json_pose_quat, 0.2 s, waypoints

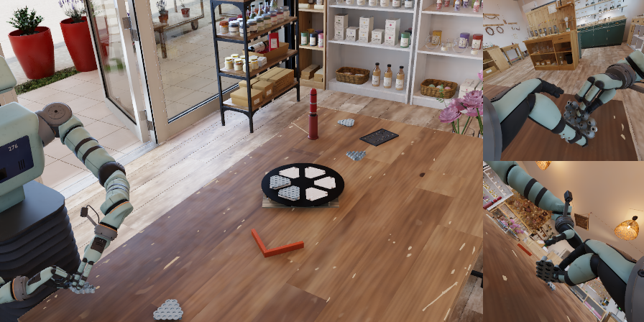R 555 -123 82, 53 61 -60, 41 44 80, 0, tips 13 32 104, 14 44 105, 5 37 56. L 576 -104 112, -39 -41 -82, -65 75 -7, 81, tips 13 10 103, 18 -88 105, 4 -89 105. Base. Camera 1600 -652 1007, -54 69 -48, 81 59 -7
{"right": {"position": [0.555, -0.123, 0.082], "rotation": [0.153, 0.322, 0.833, 0.423], "gripper": 0.000, "thumb": [0.013, 0.032, 0.104], "index": [0.014, 0.044, 0.105], "middle": [0.005, 0.037, 0.056]}, "left": {"position": [0.576, -0.104, 0.112], "rotation": [0.267, 0.324, -0.898, 0.133], "gripper": 0.081, "thumb": [0.013, 0.010, 0.103], "index": [0.018, -0.088, 0.105], "middle": [0.004, -0.089, 0.105]}, "base": [0.000, 0.000, 0.000]}

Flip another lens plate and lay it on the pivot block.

{"right": {"position": [0.554, -0.121, 0.083], "rotation": [0.147, 0.320, 0.843, 0.407], "thumb": [0.014, 0.036, 0.103], "index": [0.015, 0.040, 0.104], "middle": [0.005, 0.037, 0.057]}, "left": {"position": [0.577, -0.095, 0.117], "rotation": [0.265, 0.329, -0.897, 0.130], "thumb": [0.012, 0.011, 0.103], "index": [0.018, -0.089, 0.105], "middle": [0.004, -0.090, 0.105]}}
